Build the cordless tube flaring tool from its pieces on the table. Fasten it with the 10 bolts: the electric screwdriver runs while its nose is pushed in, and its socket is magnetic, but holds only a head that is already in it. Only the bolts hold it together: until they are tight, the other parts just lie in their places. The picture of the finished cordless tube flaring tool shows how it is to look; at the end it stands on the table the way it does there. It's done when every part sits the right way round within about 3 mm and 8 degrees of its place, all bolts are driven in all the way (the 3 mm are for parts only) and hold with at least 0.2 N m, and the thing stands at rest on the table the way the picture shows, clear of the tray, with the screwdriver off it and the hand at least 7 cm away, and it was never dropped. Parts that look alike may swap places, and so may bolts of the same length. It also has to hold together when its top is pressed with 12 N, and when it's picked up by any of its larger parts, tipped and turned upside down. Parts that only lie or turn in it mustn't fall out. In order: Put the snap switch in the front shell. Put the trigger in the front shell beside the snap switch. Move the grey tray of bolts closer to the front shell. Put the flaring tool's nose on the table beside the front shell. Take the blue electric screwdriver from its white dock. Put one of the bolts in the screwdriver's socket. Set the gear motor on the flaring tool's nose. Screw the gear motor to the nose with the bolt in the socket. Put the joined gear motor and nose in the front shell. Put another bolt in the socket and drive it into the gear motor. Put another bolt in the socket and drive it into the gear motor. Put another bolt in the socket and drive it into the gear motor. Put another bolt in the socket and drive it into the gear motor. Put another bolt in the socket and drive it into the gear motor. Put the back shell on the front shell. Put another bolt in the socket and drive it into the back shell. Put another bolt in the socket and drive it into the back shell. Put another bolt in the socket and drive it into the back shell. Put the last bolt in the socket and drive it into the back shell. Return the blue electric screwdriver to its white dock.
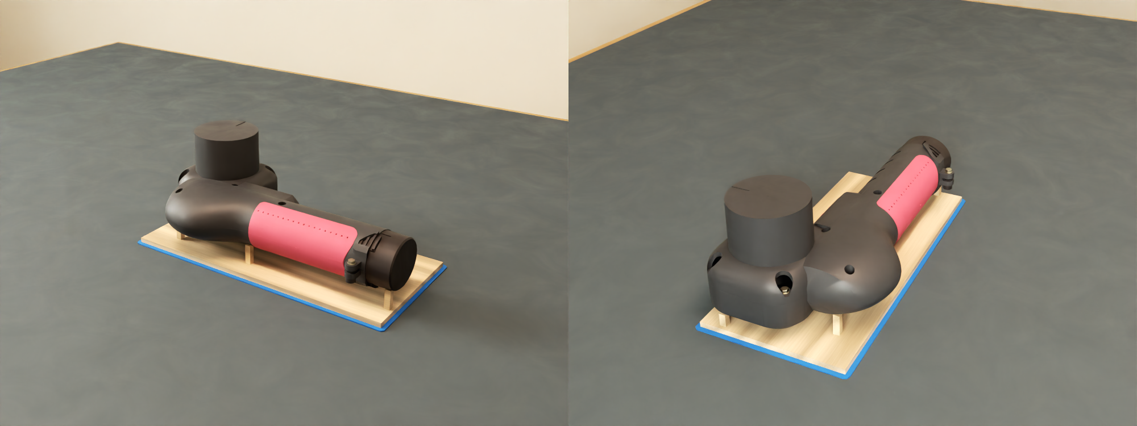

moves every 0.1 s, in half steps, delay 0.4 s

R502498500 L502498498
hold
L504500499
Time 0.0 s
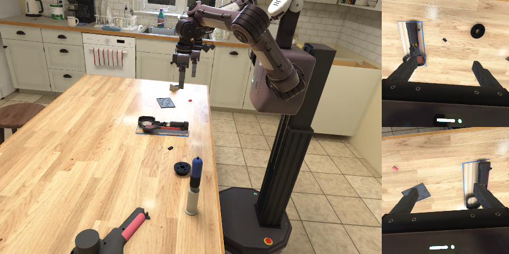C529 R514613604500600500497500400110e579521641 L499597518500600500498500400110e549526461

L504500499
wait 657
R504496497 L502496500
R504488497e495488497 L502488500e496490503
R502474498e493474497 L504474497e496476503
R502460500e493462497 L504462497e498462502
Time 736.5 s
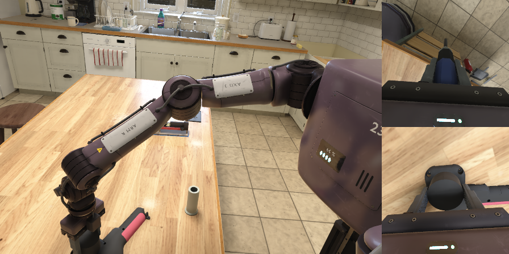C529 R441673375501600499544500590065e502565402 L472617260500600507409503459032e544541271

hold
hold
hold
hold
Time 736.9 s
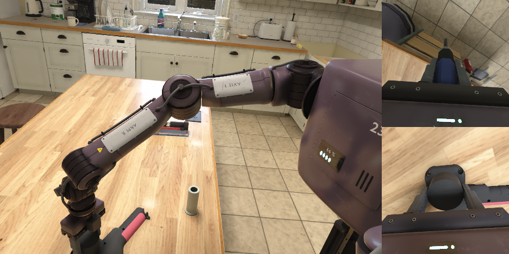C529 R441672375500600500544500590065e502565402 L472617260500600507409503459032e544541271

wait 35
R504496501
R504482501
R504464501
R505438503
R507418503
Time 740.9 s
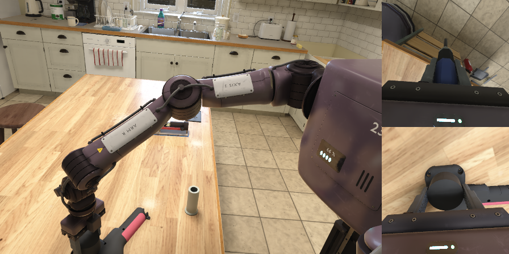C529 R441673374500600500544500590065e502565402 L472617259500600507409503459032e544541271

R507410503
R506416501
R504438501
R504460501
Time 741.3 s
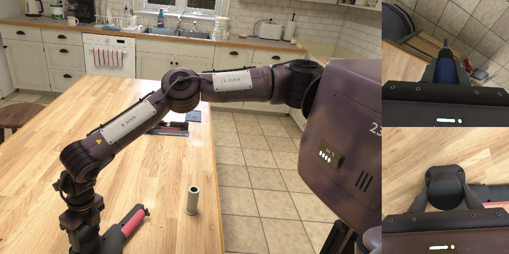C529 R441665374500600499544501590065e501559406 L472617259501600507409503459032e544541271

R504480501
hold
hold
R506496501
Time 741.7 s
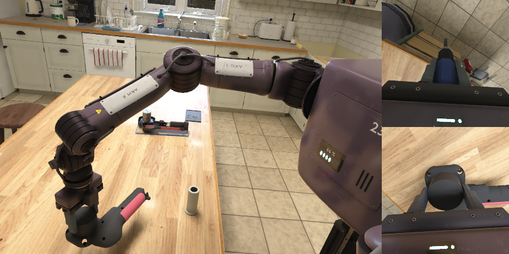C529 R441648375500600499544501590065e501549412 L472617260500600507409503459032e544541271

hold
hold
hold
hold
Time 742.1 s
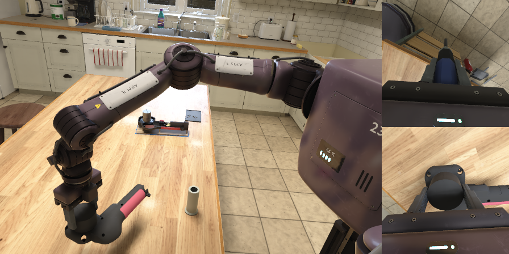C529 R441646375500600499544500590065e501548412 L472617260501600507409503460032e544541271

B500499500
B498495500
B496490500
B494485500
B493480500
B491474500
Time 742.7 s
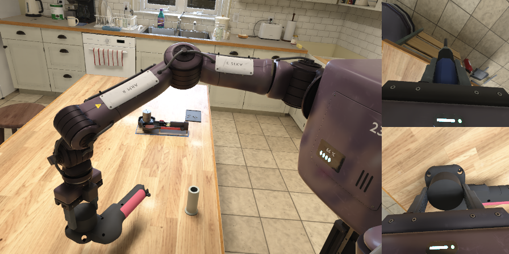C529 R441646375500600499544500590065e501547412 L472617260500600507409503459032e544541271

B489470500
B488466499
R505498503 B487462499
B485458500
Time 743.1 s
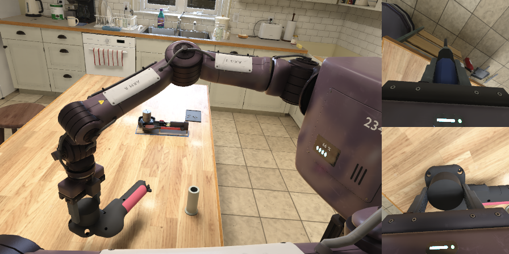C529 R441646381500600500544500590065e501547419 L472617266500600507409503459032e545541277

B483454500
B482451499
B481448499
B480445499
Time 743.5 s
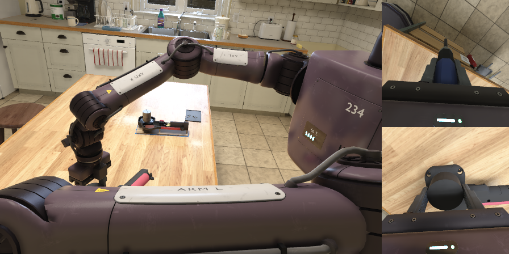C529 R441646397500600500544500590065e501547435 L472617282500600507409503460032e544541293

B479442500
B479440500
B478438499
B477436499
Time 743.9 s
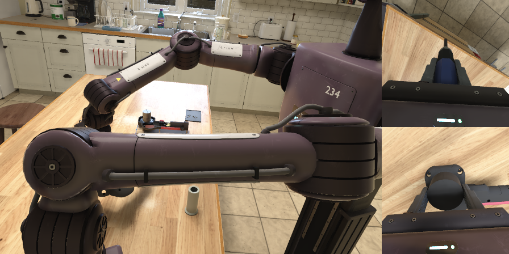C529 R442646421500600500544500590065e502547458 L472617305500600507409503460032e545541317

B476435499
B476435499
B477435499
B477435500
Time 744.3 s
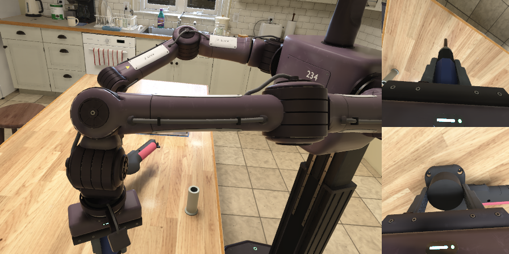C529 R442646449500600500544500590065e502547487 L472617334500600507408503460032e545541345

B477435500
B477436499
B477437499
B477439500
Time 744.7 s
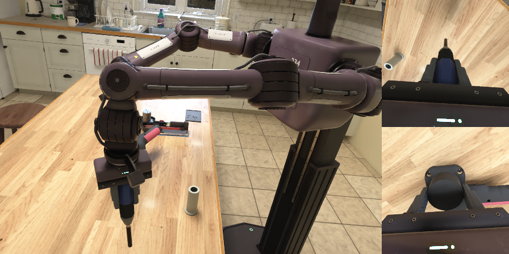C529 R442646481500600499544501590065e503547518 L473617366500600507408503460032e545541376

B479441500
B480443499
B480445499
B481449500
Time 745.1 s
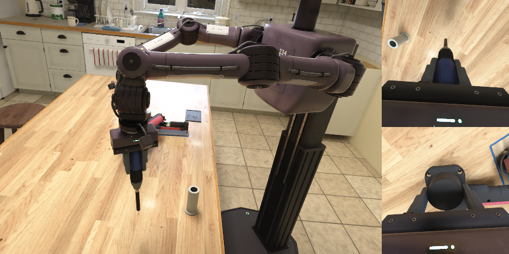C529 R443646512500600499545500590065e503548549 L473617396501600507408503460032e545541407

B483452500
B484456499
B485459499
B487464500
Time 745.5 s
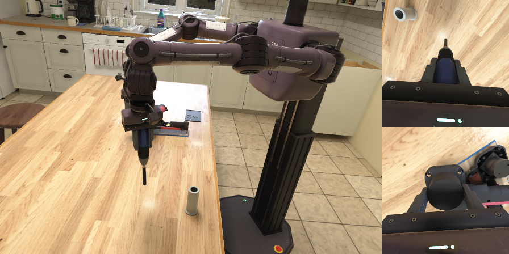C529 R443646539500600499545501589065e504548576 L473617424501600507408503460032e546541434

B489468500
B490472500
B492477500
B493482500
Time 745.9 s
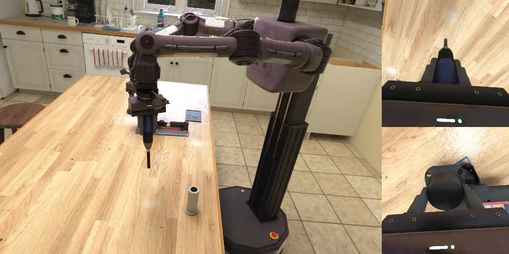C529 R444646561500600499545501589065e505547597 L474617446501600507408503461032e546541456

B495487499
B497491500
hold
hold
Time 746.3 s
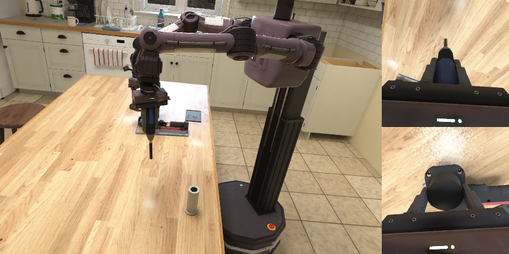C529 R444646574500600499545501589065e505548611 L474617459501600507408503461032e546541469

hold
hold
hold
hold
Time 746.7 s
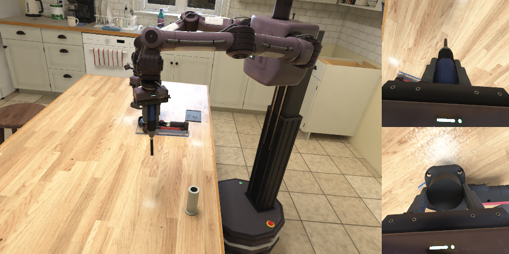C529 R444646579500600499545501589065e505548615 L474617464501600507408503461032e547541474

hold
hold
hold
hold
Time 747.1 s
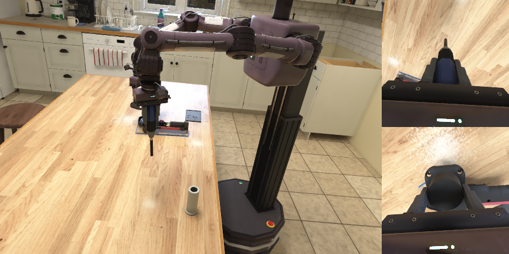C529 R444646578500600500545500589065e505547615 L474617463501600507408503461032e547541473

L511496502
hold
R504496501
hold
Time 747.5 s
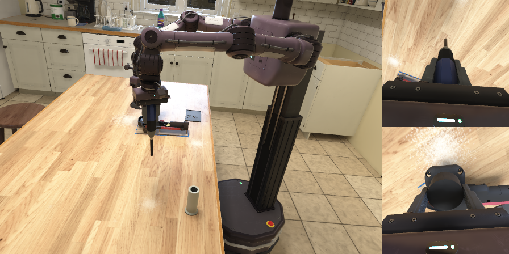C529 R444646579500600499545500589065e505547615 L474617463501600507408503461032e547541474

hold
hold
hold
hold
